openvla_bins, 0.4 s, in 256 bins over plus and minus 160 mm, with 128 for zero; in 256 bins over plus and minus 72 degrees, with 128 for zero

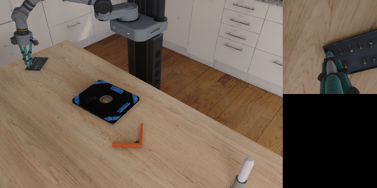R -705 -192 1560, -9 83 55, -31 -55 77, 13. Base. Camera 1651, 0 -77 -64

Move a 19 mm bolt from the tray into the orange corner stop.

126 135 136 128 138 136 26 128 128 128
